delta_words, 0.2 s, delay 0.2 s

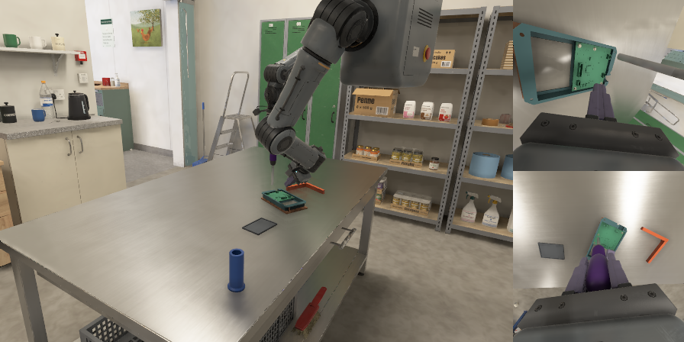R 78 300 1352, 1 100 0, 39 0 92, 34. L 152 469 1357, -38 74 55, -42 -67 62, 0. Base. Camera 561, 1 29 96, 100 -3 0

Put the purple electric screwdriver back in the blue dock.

R up 2 away 1 close 10 L up 2 near 1 tipaway 0
